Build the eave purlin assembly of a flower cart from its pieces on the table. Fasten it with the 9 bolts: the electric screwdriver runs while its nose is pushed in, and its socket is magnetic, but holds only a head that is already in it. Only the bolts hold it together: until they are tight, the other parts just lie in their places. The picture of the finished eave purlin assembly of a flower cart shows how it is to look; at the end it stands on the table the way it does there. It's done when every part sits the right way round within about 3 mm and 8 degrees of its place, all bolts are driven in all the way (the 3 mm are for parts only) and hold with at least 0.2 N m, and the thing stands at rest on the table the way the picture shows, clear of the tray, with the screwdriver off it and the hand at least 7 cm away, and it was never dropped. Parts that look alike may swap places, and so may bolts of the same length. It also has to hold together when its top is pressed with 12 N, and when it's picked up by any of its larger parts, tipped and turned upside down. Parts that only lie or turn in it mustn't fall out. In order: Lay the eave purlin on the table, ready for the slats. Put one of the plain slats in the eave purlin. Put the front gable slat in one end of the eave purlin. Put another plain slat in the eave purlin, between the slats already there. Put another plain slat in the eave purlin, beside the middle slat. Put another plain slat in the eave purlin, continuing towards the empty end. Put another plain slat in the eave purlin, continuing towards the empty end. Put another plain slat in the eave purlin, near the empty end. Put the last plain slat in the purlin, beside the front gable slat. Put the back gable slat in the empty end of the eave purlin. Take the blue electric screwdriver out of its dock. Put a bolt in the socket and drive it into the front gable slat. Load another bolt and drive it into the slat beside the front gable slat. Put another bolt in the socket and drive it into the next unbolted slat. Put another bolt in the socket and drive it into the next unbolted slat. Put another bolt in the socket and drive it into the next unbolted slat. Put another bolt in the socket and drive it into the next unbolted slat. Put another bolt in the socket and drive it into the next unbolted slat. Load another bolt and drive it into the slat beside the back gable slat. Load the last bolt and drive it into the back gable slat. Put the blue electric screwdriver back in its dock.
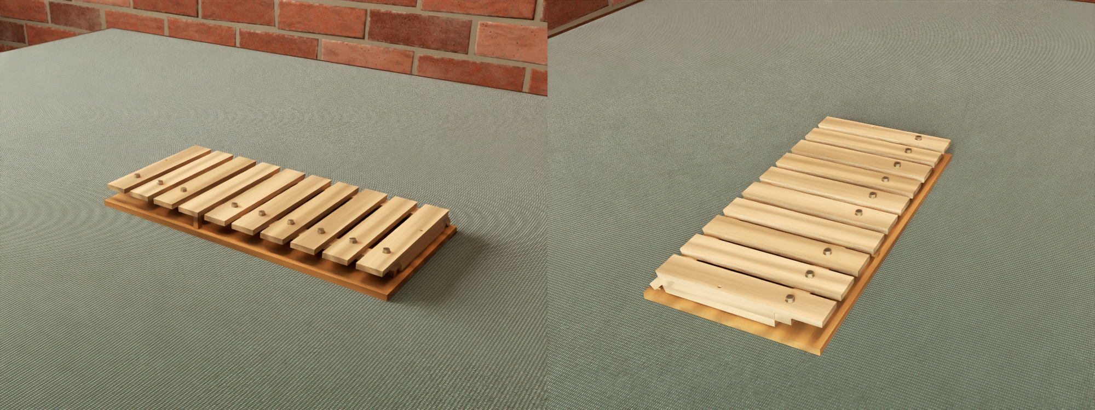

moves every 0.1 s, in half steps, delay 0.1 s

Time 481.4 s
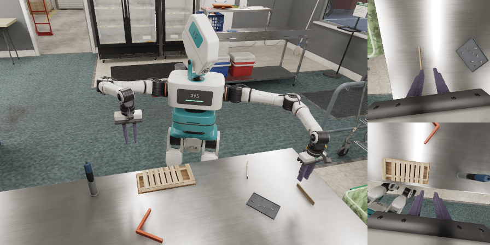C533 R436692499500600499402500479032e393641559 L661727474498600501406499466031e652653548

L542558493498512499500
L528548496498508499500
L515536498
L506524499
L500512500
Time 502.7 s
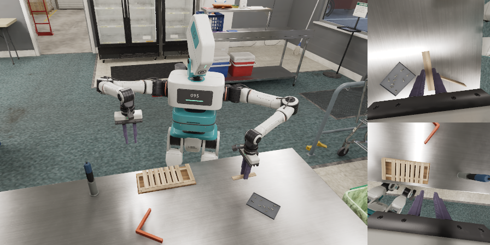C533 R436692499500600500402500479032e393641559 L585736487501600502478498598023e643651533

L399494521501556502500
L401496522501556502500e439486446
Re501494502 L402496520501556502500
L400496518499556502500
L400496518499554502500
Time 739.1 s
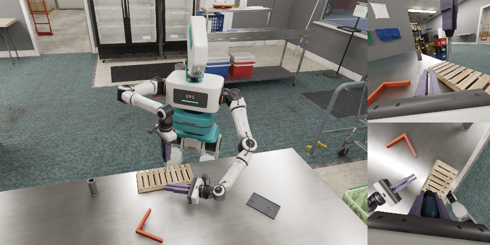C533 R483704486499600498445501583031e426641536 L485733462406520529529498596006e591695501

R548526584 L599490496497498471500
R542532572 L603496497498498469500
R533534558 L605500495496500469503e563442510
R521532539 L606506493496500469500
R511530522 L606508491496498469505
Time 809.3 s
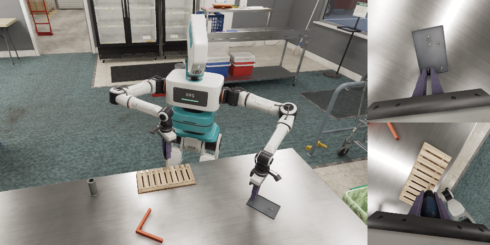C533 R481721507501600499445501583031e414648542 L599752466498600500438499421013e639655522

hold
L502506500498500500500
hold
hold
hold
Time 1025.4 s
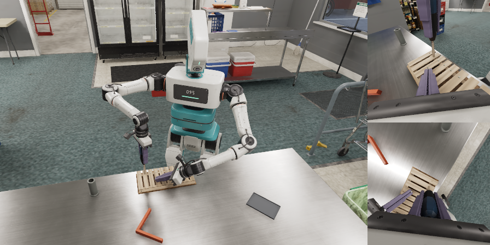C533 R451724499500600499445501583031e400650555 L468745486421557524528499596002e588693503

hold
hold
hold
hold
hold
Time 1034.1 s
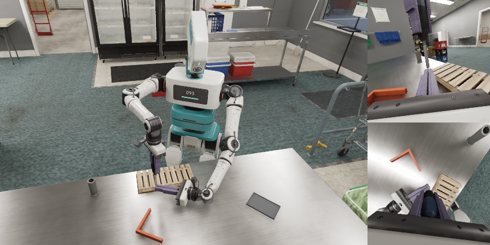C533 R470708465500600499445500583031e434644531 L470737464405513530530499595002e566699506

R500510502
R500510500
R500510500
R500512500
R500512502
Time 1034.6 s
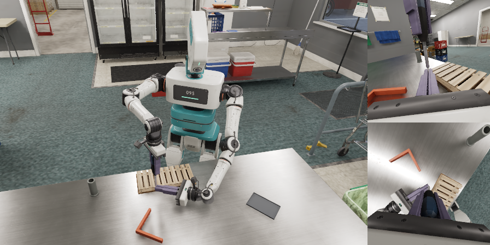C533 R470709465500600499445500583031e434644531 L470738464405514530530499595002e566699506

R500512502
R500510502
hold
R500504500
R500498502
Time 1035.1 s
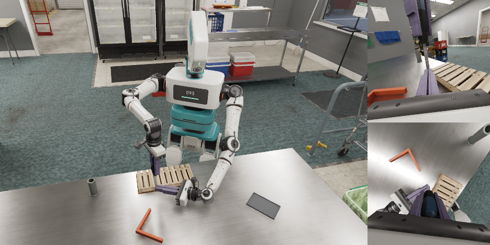C533 R470710465500600499445501583031e434645531 L470738464405514530530499595002e566699506

R500496502
R500498502
hold
hold
R502502500
hold
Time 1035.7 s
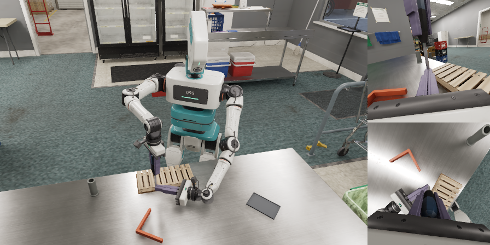C533 R470709465500600499445501583031e433644531 L470737464405513530530499595000e566699506

hold
hold
hold
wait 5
L500500502500498500514
L500500502500498500513
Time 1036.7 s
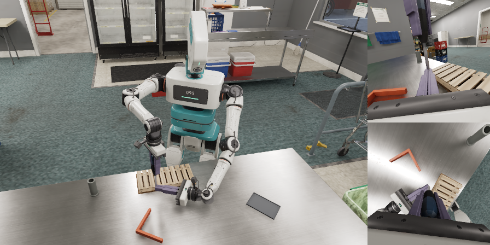C533 R470709465500600499445500583031e434644531 L470737464405513529530499596000e566699506

hold
L500498500
hold
hold
hold
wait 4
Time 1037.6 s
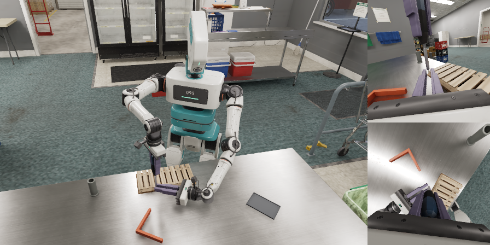C533 R470709465500600499445500583031e434644531 L470737464405513529529499596013e568700507

hold
R500496500
R500492502
R500486502
R500480500
R500478500
R502480500
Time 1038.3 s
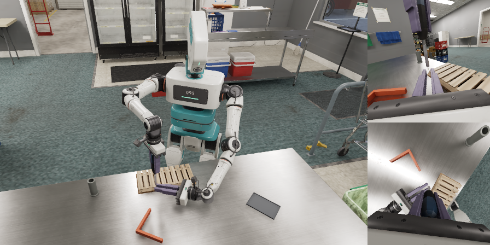C533 R470706465500600499445500583031e434643531 L470737464405513529529499596013e568700507

R500486500
hold
hold
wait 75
R500498502
R495496507 L504500499
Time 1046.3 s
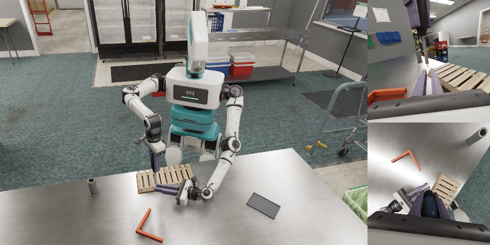C533 R470704465500600499445500583031e434642531 L470737464405513529529499596013e568700507

R486494516 L510500497
R472494533 L519498494
R458496547 L525498493
R446502564 L527500493
R438508575 L525500495
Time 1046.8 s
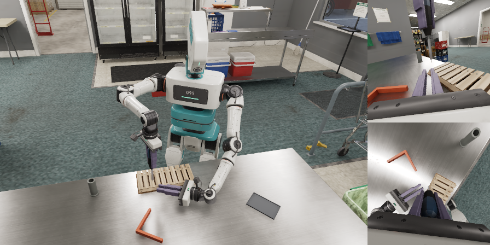C533 R466704470500600499445501583031e424641536 L473737463405513529529499596013e570700506

R434516579 L519500494
R434524577 L515500496
R444532566e440510559
R455534553 L502500498
R471534537 L500498500
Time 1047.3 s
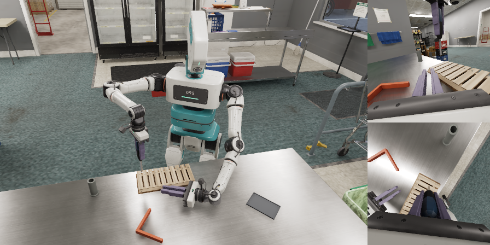C533 R447709492500600498445501583031e403644553 L478737462405513529529499596013e572699506

R483532522
R493524509
R500518504 L500500500
R500512500
R500508500
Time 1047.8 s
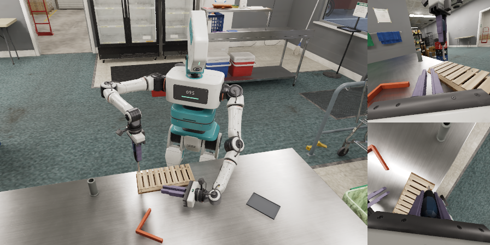C533 R443717497500600499445500583031e398647558 L478737462405513529529499596013e572699506

hold
hold
R500498500
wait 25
R500500500
hold
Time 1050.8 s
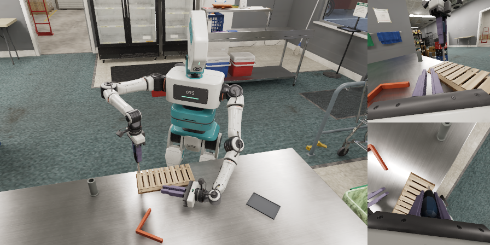C533 R443719497500600499445500583031e398648558 L478737462405513529529499596013e572699506

R500502500
R500502500
R500502502
R500502502
R500502500
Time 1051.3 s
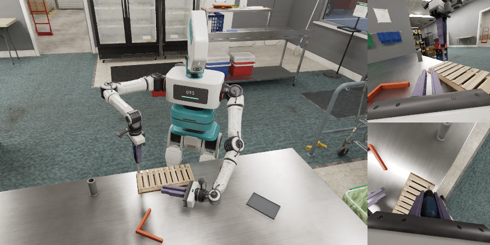C533 R443720497500600499445500583031e398648558 L478737462405513529529499596013e572699506

R500504500
hold
R500506500
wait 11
R500502500
R500500500
hold
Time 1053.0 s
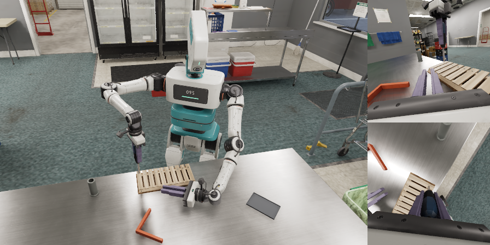C533 R443720497500600499445500583031e398648558 L478737462405513529529499596013e572699506

hold
R500502498
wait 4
R500504498
hold
hold
R500504498
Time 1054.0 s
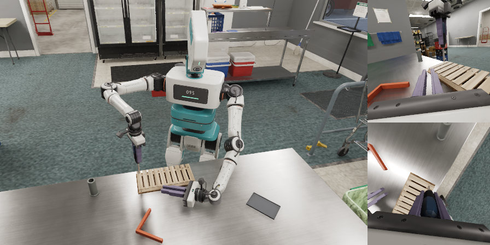C533 R443720497500600500445500583031e399648558 L478737462405513529529499596013e572699506

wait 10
R500502500
hold
R500500498
hold
hold
R500498498
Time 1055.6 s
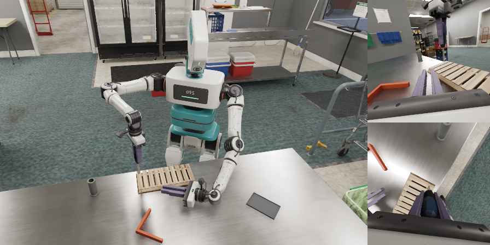C533 R443720497500600500445500583031e398649558 L478737462405513529529499596013e572699506

hold
R500498498
hold
R500500500
R500500500
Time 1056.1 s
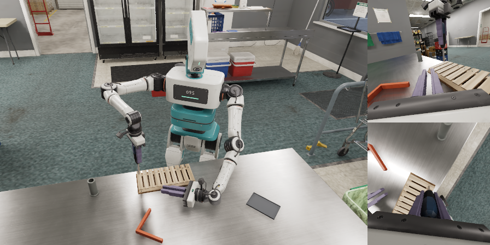C533 R443720497500600500445500583031e399649558 L478737462405513529529499596013e572699506

hold
R500498500498500500500
hold
hold
R500498498
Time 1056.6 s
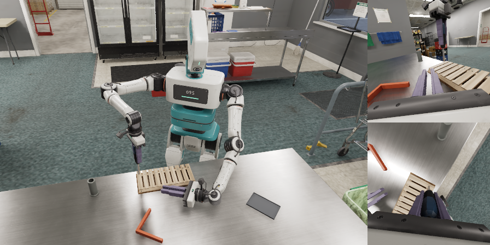C533 R443721497500600499445501583031e398649558 L478737462405513529529499596013e572699506

hold
hold
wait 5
L500500500500500500503
R500500500 L498498504500502498500
R500502500 L491496511499502492495
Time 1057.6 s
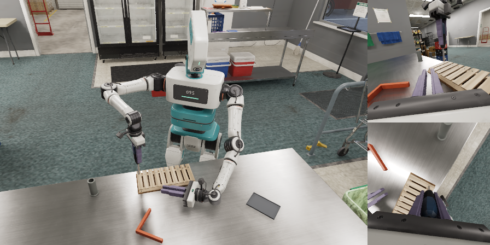C533 R443721497500600499445500583031e398649558 L478737462405513529529499596013e572699506

R500504500 L483494524494500483500
R500506500 L475494541491500473500
R500508500 L465498556490500465484
R500512498 L455502567489500460500
R500512498 L455512567489500462500
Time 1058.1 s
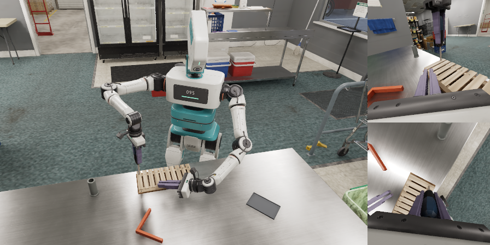C533 R443722497500600499445500583031e398649558 L472736470410533528529499596000e584698506

R500510500 L459520553490500469500
R500510500 L467528538495500477500
L475532523497500488500
L484532512499500494500
R500510498 L489526505
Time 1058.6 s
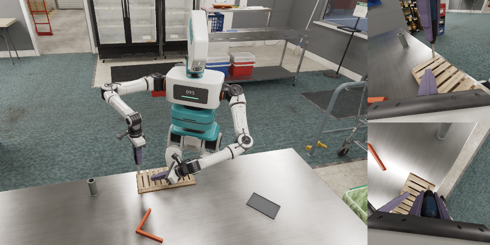C533 R443722497500600500445500583031e399650558 L463741483421556524529499596000e582691501

L494520501
R500510500 L498512500
R500510500 L500508498
hold
hold
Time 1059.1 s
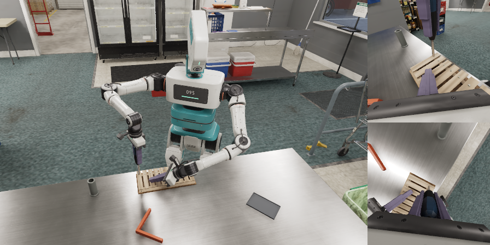C533 R443723497500600499445500583031e398650558 L461745484422557524529499596000e579693502

hold
R498510498
hold
hold
hold
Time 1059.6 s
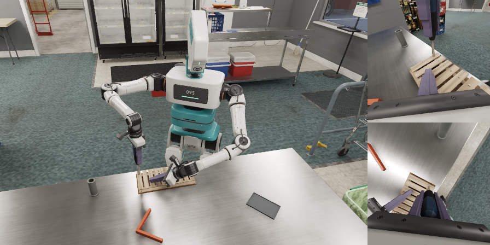C533 R443723497500600500445500583031e398650558 L460745484422557524529499596000e579693502

hold
R500510498
hold
hold
R498510500
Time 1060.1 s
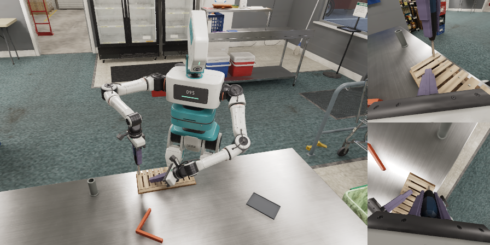C533 R443723497500600500445500583031e399650558 L460745484422557524529499596000e579693502

hold
hold
R500510498
hold
hold
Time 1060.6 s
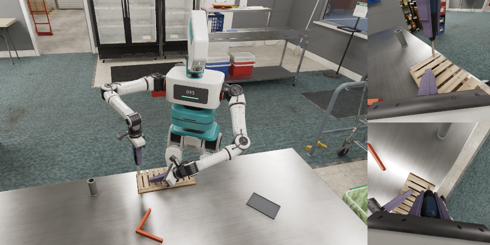C533 R443723497500600500445500583031e398650558 L460745484422557524529499596000e579693502

hold
hold
R500510498
hold
R500510500
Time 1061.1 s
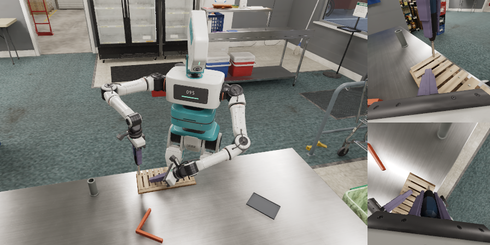C533 R443723497500600500445500583031e399650558 L460745484422557524529499596000e579693502

hold
hold
hold
hold
hold
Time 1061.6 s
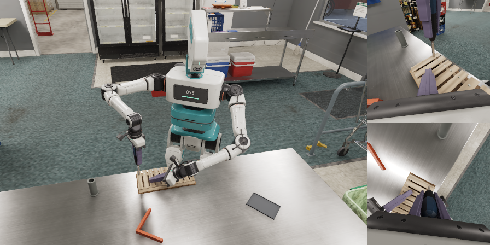C533 R443724497500600499444500583031e398650558 L460745484422557524529499596000e579693502

hold
hold
hold
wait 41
R500508498
R498504498
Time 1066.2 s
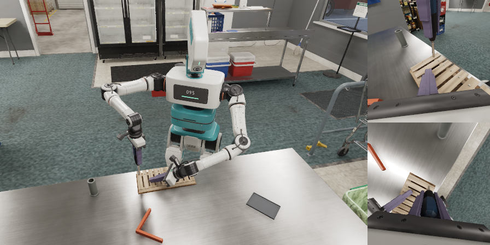C533 R443724497500600499445500583031e398650558 L460745484422557524529499596000e579693502

R498500500
R500494500
R500486500
R500476498
R500460498 L504504502
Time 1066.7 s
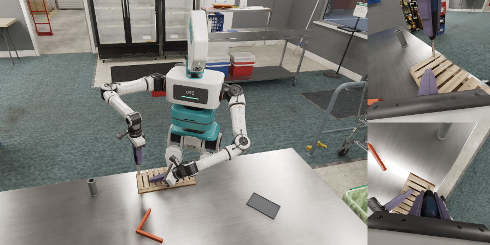C533 R443721497500600499445501583031e398650558 L460745484422557524529499596000e579693502

R498452500 L504502502
R500440500 L506494499
R500430500 L508482497
R502430500e508464499 L510468497
R502434500 L514458498e522474487
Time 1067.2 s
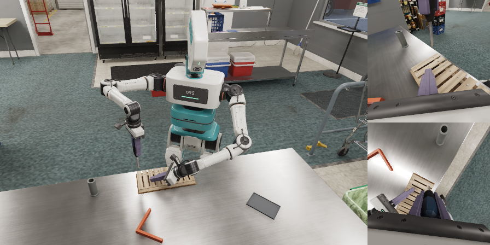C533 R443708497500600499445501583031e398644559 L462744484422558524529499596000e581692501

R500448500 L519448496
R500464500 L525440495
R500482502 L537442494
L549442492500500500514
L563448492500500500508
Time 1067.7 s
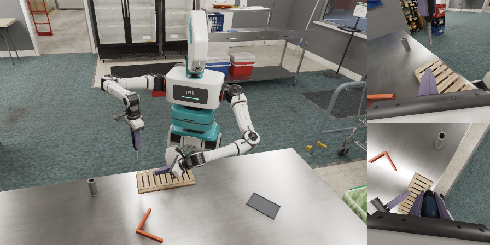C533 R443696497500600499445501583031e400638559 L468729483422558524528499596000e589684498

L576456489500502502520
L586464486
L590470487502502500524
L590474487
L592476487502500500506
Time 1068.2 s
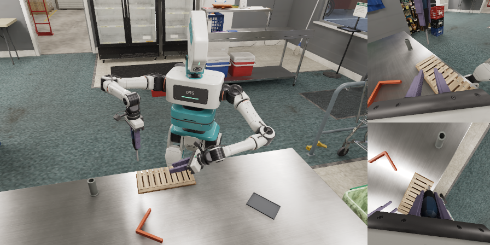C533 R443696497500600499445501583031e400638559 L492717479422558524529499596034e608678502

L594478487
L594480487
L594482487
L594484485
L594490485e544476532
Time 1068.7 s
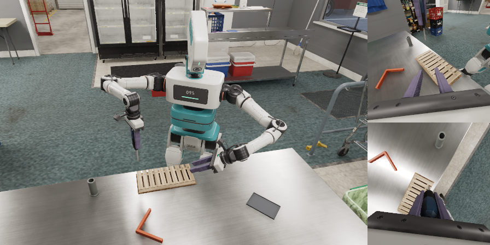C533 R443696497500600499445501583031e400638559 L518711475422557524528499596040e625674511

L594498487
L584502490
L570506490
L549508492
L533506494
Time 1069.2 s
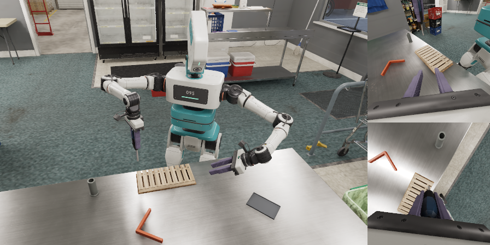C533 R443696497500600499445501583031e400638559 L541711472422557524528499596040e635669519

L516504498
hold
hold
hold
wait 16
R500502500 L500504500
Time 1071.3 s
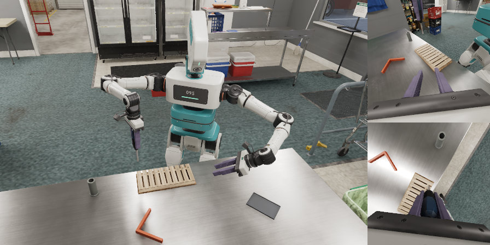C533 R443696497500600499445501583031e400638559 L544712472422557524529498596040e636669520

R500514500e502518498 L500516500e500514500
R500532500e502536498 L500532500e500532500
R500542500e502544498 L500542500e502544500
R500540500e502542498 L500542500e500544500
R500532500 L502534500e500536500
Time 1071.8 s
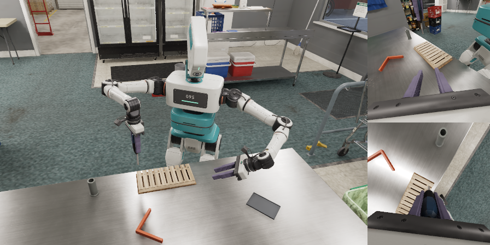C533 R443703497500600499445501583031e400645559 L543718471422557524529498596040e636675520

R500516500 L502518500
hold
hold
hold
hold
hold
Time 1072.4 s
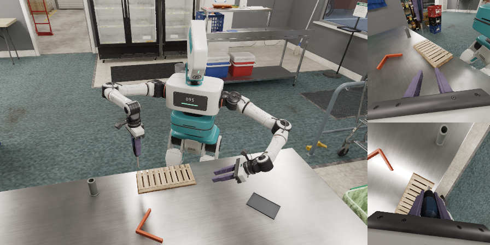C533 R443707497500600499445501583031e400649559 L544723471422557524529498596040e636679520

B500500503
R509498495500498500500 L508500503500498500500 B500500513
R524498483500494500500 L528500505500494500500 B500500530
R540498471502490502500 L547502509500490500500 B500500546
R550498470500486502500 L557502514500488500500 B500500558
R546498475498488500500 L550498516500488500500 B500500564
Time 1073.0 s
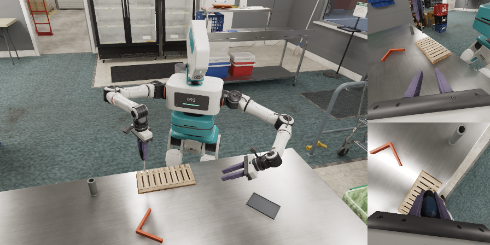C533 R456707487500600500435500576031e407649544 L559723475420558514516498599040e645678535

R533498484498492499500 L533498515498492499500 B500500565
L514500509 B500500560
R497498501 L496500499 B500500550
R477498508500506500500 L479500489502506501500 B500500537
R459496512500510500500 L464500477502510501500 B500500520
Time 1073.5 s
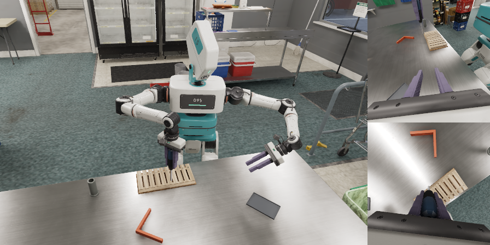C533 R489708474500600499416500555031e429648516 L592723490419558491489499599040e659674572

R446498514501512498500 L454500471500512500500
R446498513501512498500 L453500474500512500500
R461498511500508500500 L465500480500508500500
R483498507 L485500490500504500500
R495498504500502500500 L497500496
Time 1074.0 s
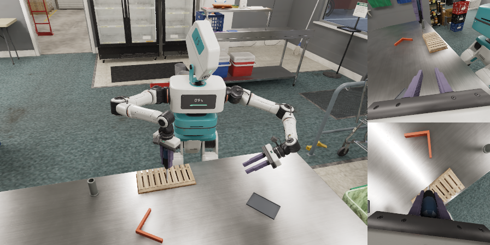C533 R483707475500600499419501559031e421649518 L586723487418557496494498600040e656680564

L498500499
R497498501
hold
R500498500
hold
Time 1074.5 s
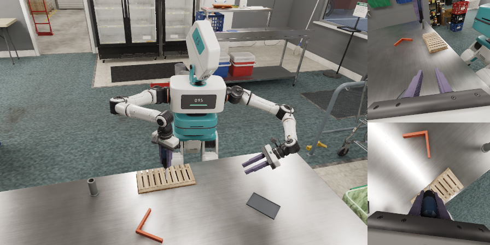C533 R482707476501600499419501559031e420650519 L586723486418557496494498600040e655680564

hold
R497496501
R489494499
R476488499
R457480496
R439474496
R420470493
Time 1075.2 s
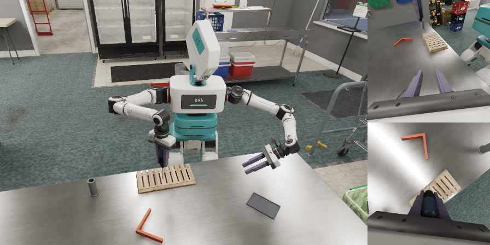C533 R477705475500600499419501559031e417649521 L586723486418557496494498600040e655680564

R405470492
R397474490
R396480492
R395484494
R396488492
